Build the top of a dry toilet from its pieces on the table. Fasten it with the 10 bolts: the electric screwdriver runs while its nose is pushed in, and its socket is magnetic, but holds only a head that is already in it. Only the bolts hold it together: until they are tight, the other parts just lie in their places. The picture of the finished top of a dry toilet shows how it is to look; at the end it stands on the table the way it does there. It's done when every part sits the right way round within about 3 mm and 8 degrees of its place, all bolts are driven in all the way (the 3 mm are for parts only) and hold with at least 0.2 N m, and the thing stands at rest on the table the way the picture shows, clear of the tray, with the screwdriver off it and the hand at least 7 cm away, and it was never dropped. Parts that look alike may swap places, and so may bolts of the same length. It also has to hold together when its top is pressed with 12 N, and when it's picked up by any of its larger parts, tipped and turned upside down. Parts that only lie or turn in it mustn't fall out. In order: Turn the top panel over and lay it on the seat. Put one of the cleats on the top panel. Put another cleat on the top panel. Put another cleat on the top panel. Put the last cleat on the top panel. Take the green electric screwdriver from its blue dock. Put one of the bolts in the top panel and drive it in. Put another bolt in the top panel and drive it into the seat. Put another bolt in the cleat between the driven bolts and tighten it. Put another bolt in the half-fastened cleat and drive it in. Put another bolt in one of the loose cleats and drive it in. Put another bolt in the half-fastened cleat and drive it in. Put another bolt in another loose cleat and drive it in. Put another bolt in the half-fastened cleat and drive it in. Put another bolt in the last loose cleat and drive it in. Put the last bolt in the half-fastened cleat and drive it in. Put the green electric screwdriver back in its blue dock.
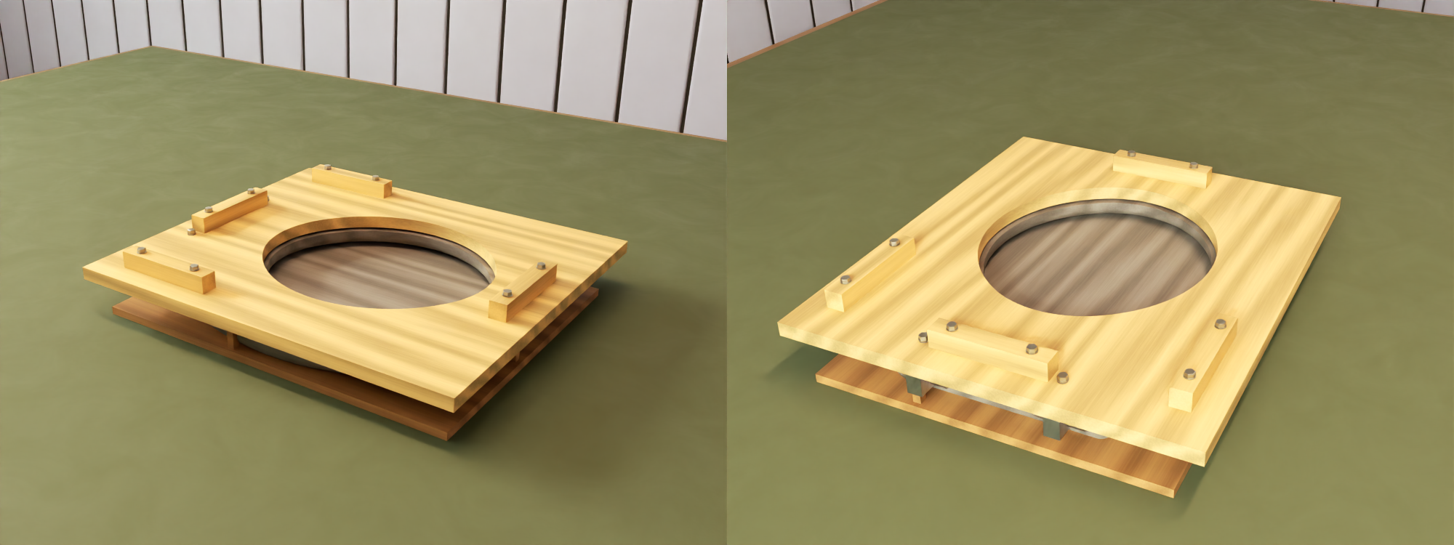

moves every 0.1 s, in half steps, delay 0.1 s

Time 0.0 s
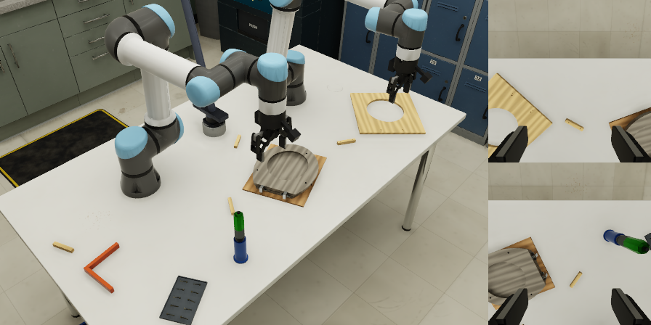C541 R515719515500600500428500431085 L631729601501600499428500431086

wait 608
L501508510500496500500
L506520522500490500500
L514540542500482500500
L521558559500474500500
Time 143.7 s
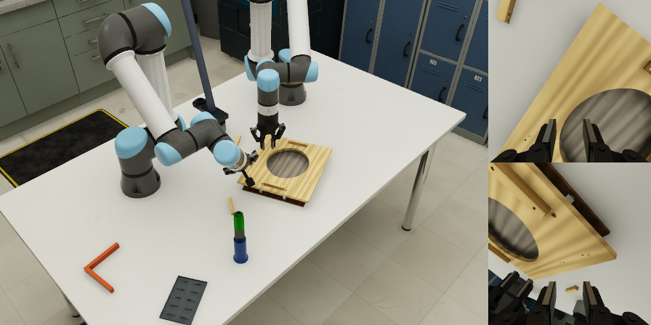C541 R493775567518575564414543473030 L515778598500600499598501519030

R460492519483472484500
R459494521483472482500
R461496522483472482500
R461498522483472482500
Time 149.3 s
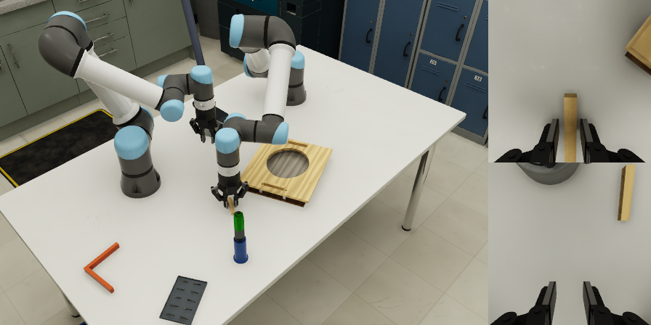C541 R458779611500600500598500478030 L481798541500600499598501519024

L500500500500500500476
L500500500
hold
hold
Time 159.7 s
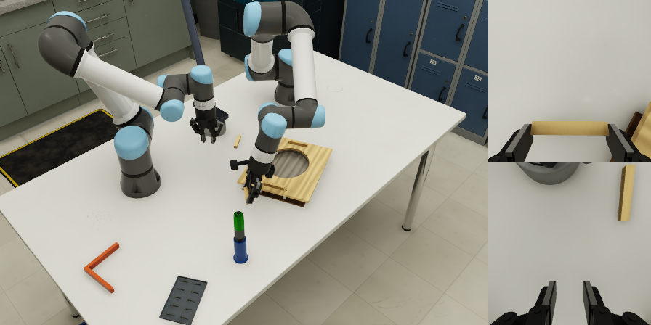C541 R458779611500600500598500478030 L499783539475596489493510599077

L551492516496510461500
L549492515495510463500
L551494514495510463500
L551492514497510464500
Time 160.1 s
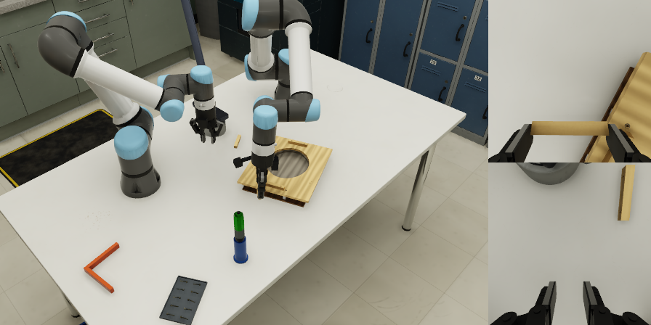C541 R458779611500600500598500478030 L510781543500599487504513599077

L551492514497510464500
L550494513496512461500
L550492513496512461500
L547490514495510463500
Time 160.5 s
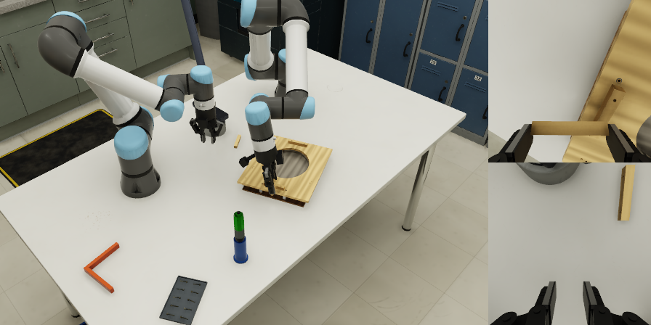C541 R458779611500600500598500478030 L521779546524596483516513598077

L546490516495510463500
L546490516497510464500
L547490514497510464500
L550490513495510463500
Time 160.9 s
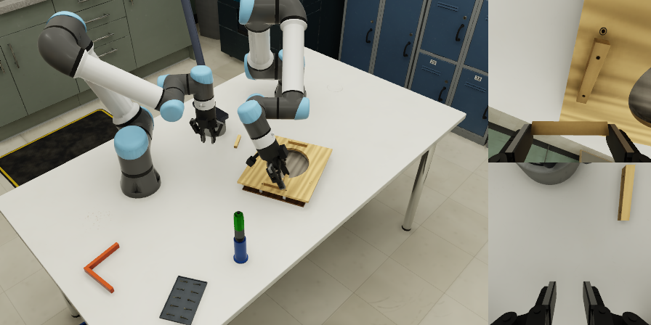C541 R458779611500600500598500478030 L531777549546586478526511596077

L551490511495510463500
L551488511495510463500
L551488511495510463500
L546490511495510463500
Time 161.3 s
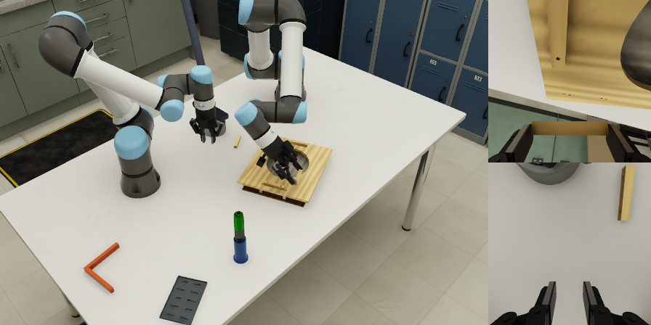C541 R458779611500600500598500478030 L542774552564571471536506593077

L538502509496508469500
L527516508497506476500
L517526507499504486500
L505528503
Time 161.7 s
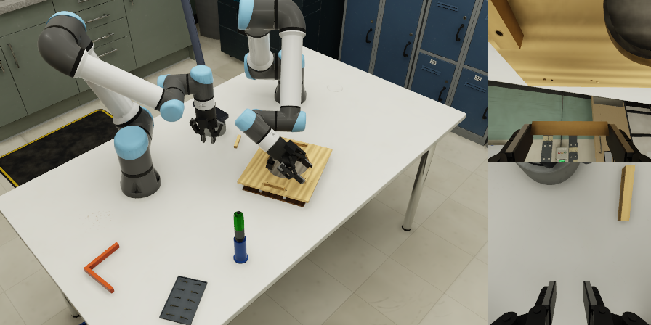C541 R458779611500600500598500478030 L548776554574558466541501591077

L500522500
hold
hold
hold
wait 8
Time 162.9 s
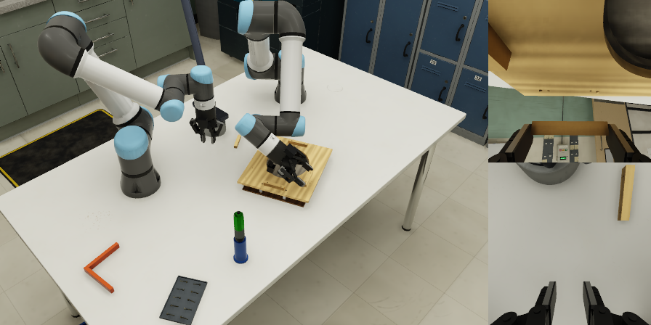C541 R458779611500600500598500478030 L548779554574558466541501591077

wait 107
L500508500
L502518501
L502528501502500501500
L503532499504500502500
L501528498
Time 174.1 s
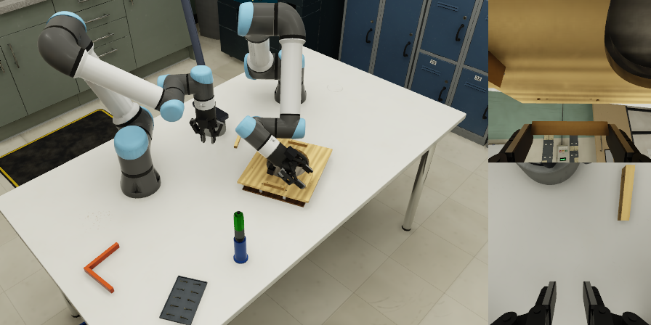C541 R458779611500600500598500478030 L549783554574558467541500591077

L500520500
L500514500499500502500
L501510498
L501506498
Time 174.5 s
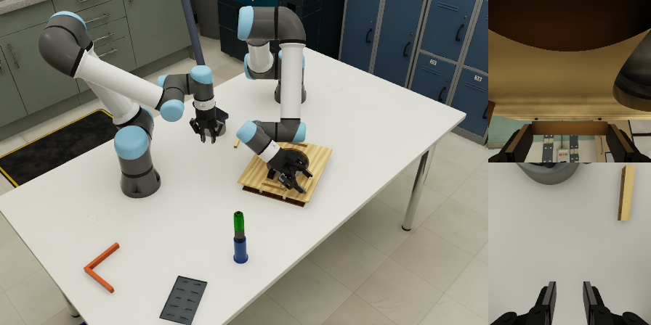C541 R458779611500600500598500478030 L549787553574559467541500591077

L500504500500500500514
hold
hold
hold
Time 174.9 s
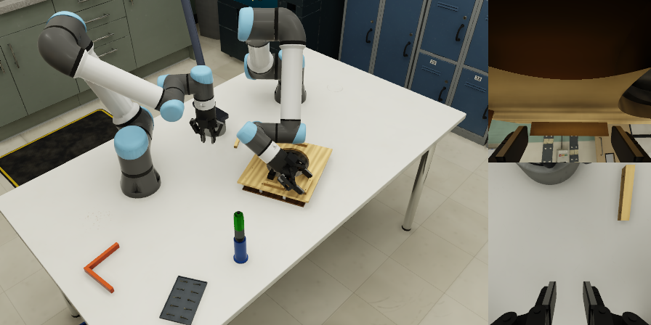C541 R458779611500600500598500478030 L549788553573559467541501591086

hold
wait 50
R506500506 L500494500
R516500513 L500482500
R535498528 L503466504502500501500
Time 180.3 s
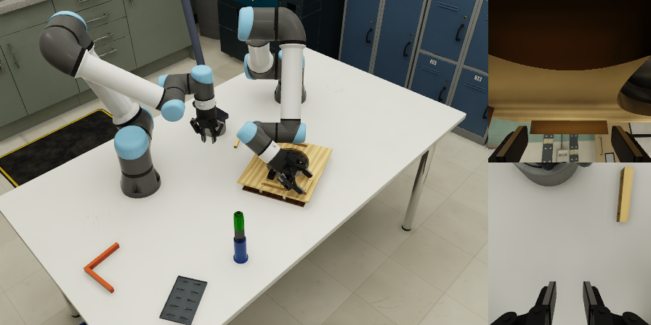C541 R459779612500600500598500478030 L549787553573559467541500591086

R556496544 L509450509
R568496555 L522446528504500509500
R574496560 L540452549508500518500
R577498564 L552454564510500524500
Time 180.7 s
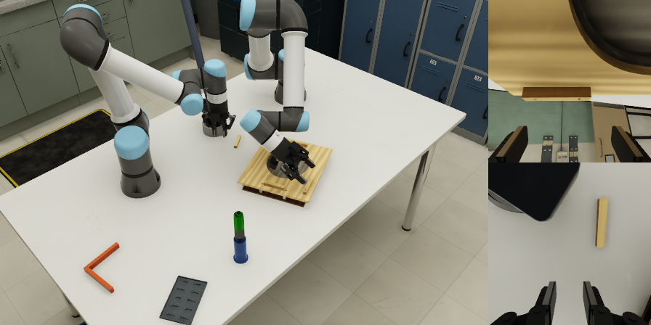C541 R473778624500600499598500478030 L553776559569565468541500591086

R574502560 L552456571511500526500
R559514550 L551456573513498527500
R535530532 L553460574514498528500
R515536515 L557460576513500527500
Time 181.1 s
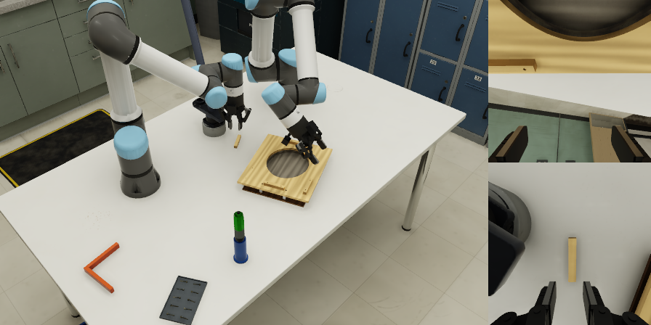C541 R485780634500600499598500478030 L563768573558577473542501591086

R504534505 L559456580514500525500
R500522500 L558454581514498525500
L559452580513498527500
L557454576513500527500
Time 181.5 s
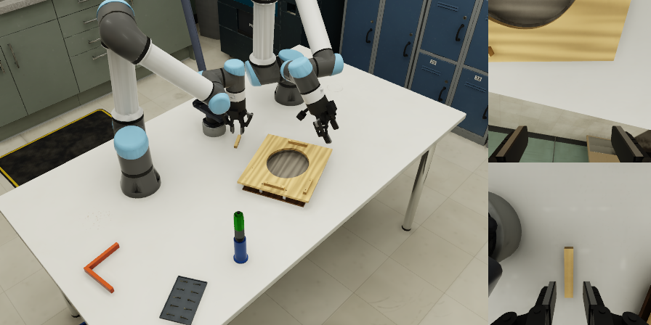C541 R486786635500600500598500478030 L577757592540590481542501591086

L557454576515500526500
R500500500 L558456574515498526500
L559458575514498525500
L558462577514500525500
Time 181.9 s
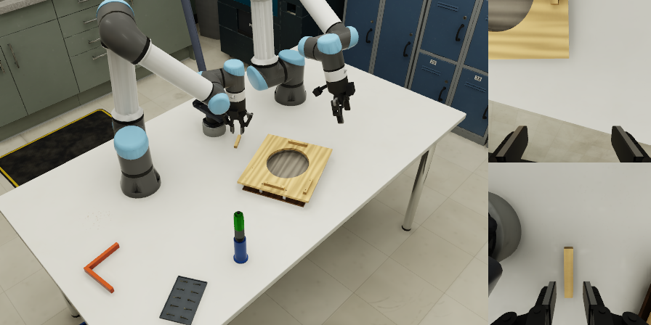C541 R486786635500600500598500478030 L589748608522597489542501591086

L554466577514500525500
L553466574514498525500
L551466570512498525500
L537474549509500516500
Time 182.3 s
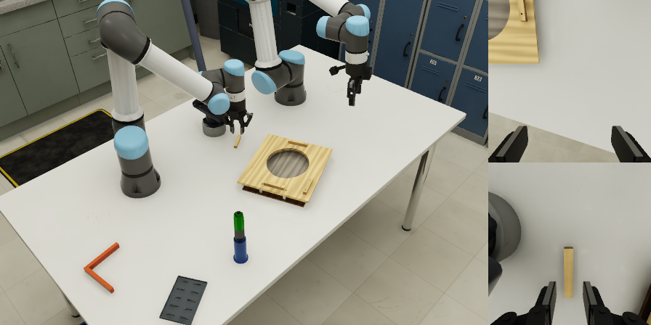C541 R486786635500600500598500478030 L600741625504600497541502591086

L517488523
L504498505504500502500
hold
hold
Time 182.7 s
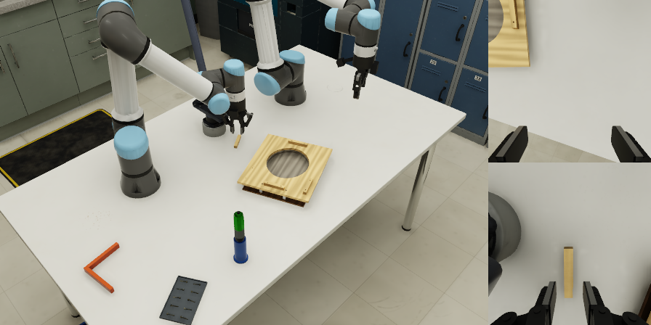C541 R486786635500600500598500478030 L602739627501600498542501591086

hold
hold
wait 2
R500504500500500500494
R500512500
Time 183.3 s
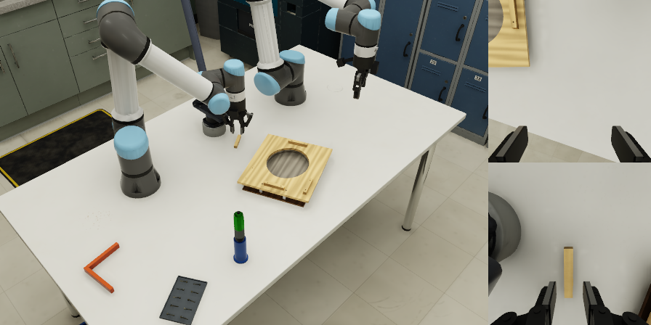C541 R486786635500600500598500478024 L602739627501600499542501591086

R500520500
R498530499
R496536498
R496538498
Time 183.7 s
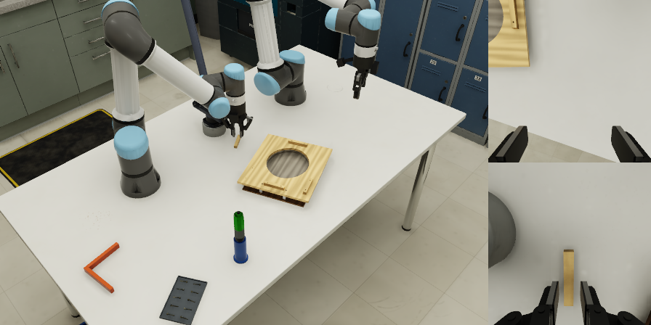C541 R486791635500600500598500478024 L602739627501600499542501591086

R498532499
R498522499
R498510499
R500502500
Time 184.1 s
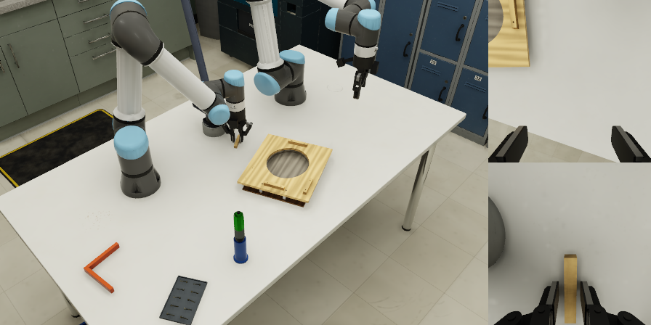C541 R485797634500600500598500478024 L602739627501600499542501591086

hold
R500500500500500500476
hold
hold
hold
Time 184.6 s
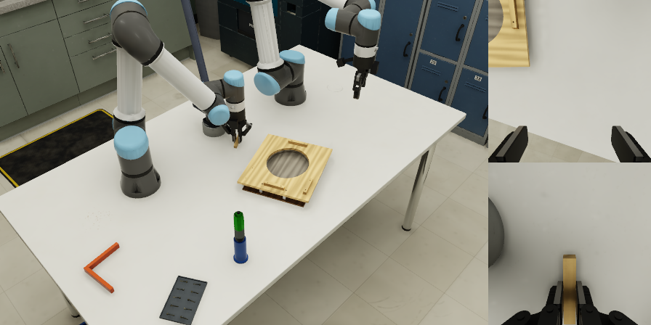C541 R485797634500600500598500478012 L602739627501600499542501591086

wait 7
R502492501500496500500
R502488501500490500500
R502490501500478500500
R499496502500468500500
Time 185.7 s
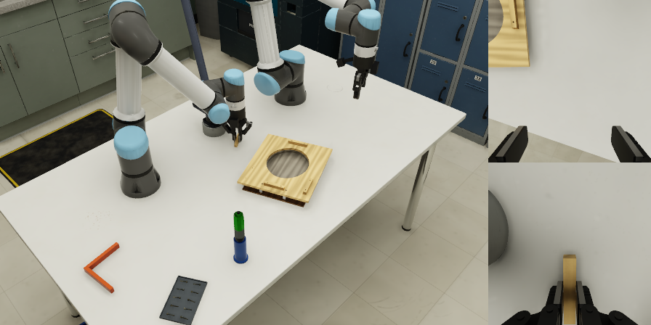C541 R486796635500600500599500487012 L602739627501600499542501591086

R499498502500464500500
R499498502500462500500
R500498500500462500500
R498498499500462500500
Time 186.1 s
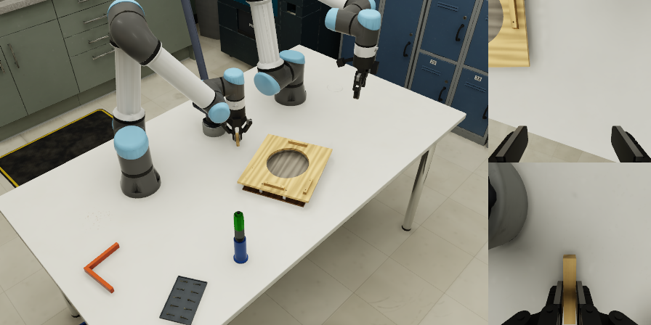C541 R485795635500600500599500515012 L602739627501600499542501591086

R499498497500462500500
R501498498500462500500
R501498498500462500500
R501498498500462500500
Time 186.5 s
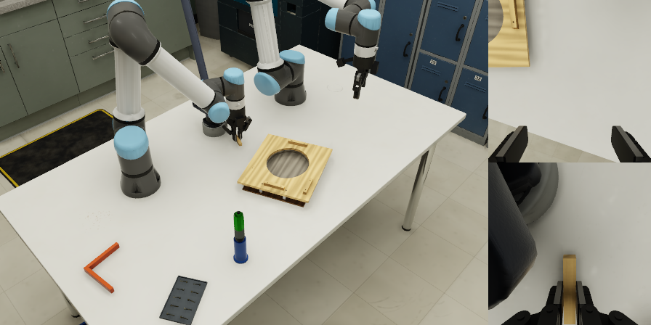C541 R485795634500600500590500543012 L602739627501600499542501591086

R501500498500462500500
R500502500500462500500
R500502500500462500500
R500502500500462500500
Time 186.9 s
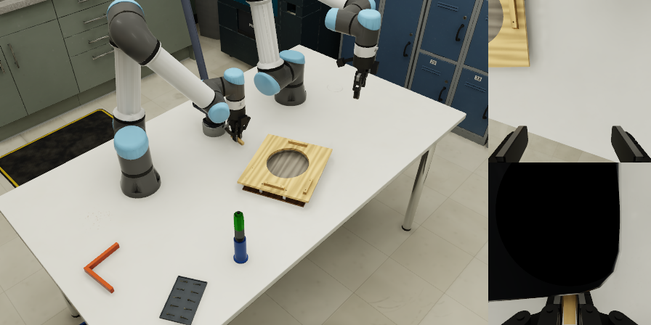C541 R485795634500600500574500567012 L602739627501600499542501591086

R500502500500462500500
R500502500500462500500
R500502500500462500500
R500502500500462500500
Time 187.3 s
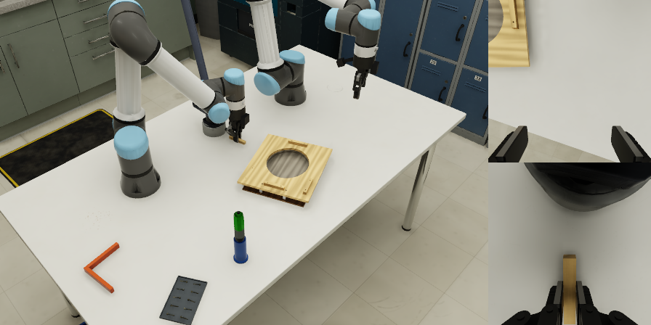C541 R486795634500600500552500586012 L602739627501600499542501591086

R499502502500462500500
R499504502500464500500
R500504500500470500500
R500506500500476500500
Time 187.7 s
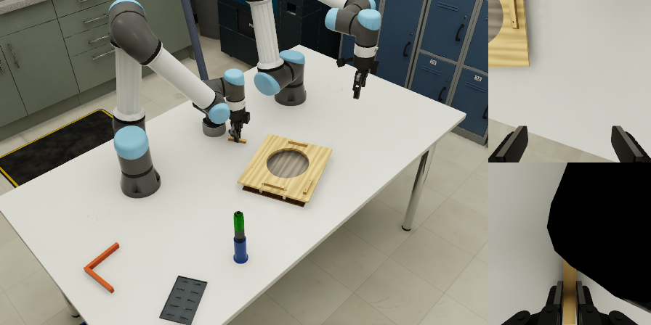C541 R485796634500600500528500596012 L602739627501600499542501591086

R500508500500486500500
R501508498
hold
hold
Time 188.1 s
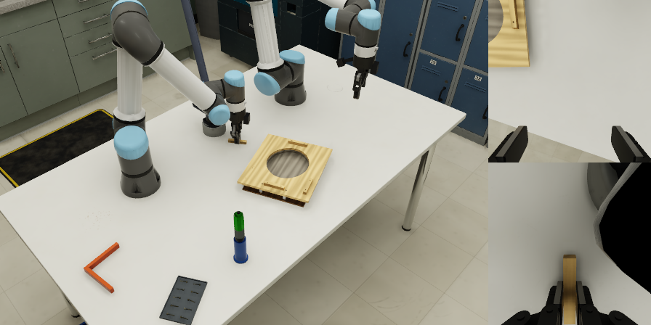C541 R485797634500600500521500598012 L602739627501600499542501591086

R500502500
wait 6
R500502500500500500518
hold
hold
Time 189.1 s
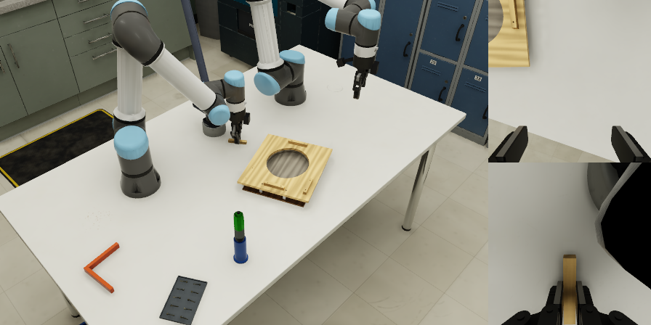C541 R486798634500600500522500598021 L602739627501600499542501591086

hold
R500496500
R499486502
R499478502500502500540
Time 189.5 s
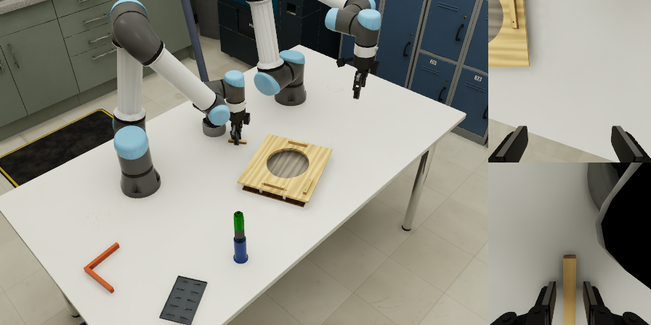C541 R485797634500600500522500598031 L602739627501600499542501591086

R500476500504512502540
R497480496509522505532
R500484496512528507500
R499490497513532509500
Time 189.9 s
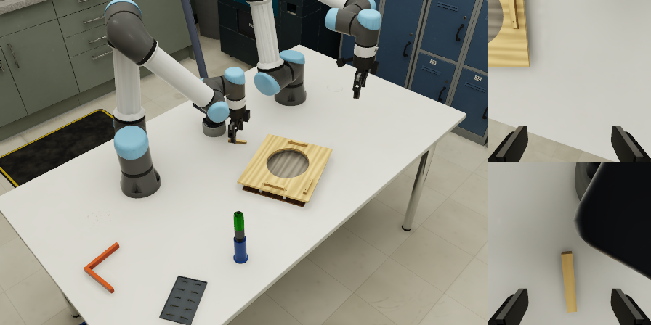C541 R485792634498600505535496593085 L602739627501600499542501591086

R499490497513534509500
R497490496513534509500
R499490497513534509500
R499490497511534508500
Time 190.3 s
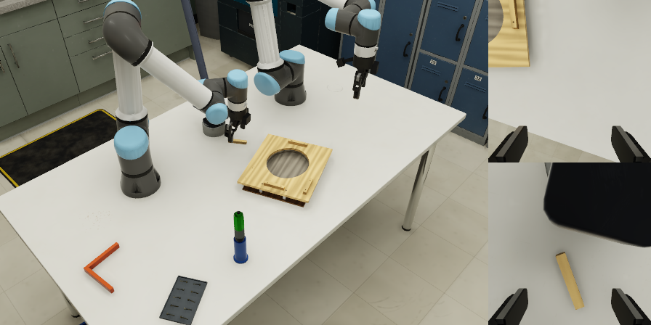C541 R485790633494599515556491583085 L602739627501600499542501591086

R501488494512534507500
R501488494514532508500
R498488495513532509500
R497488496513534509500
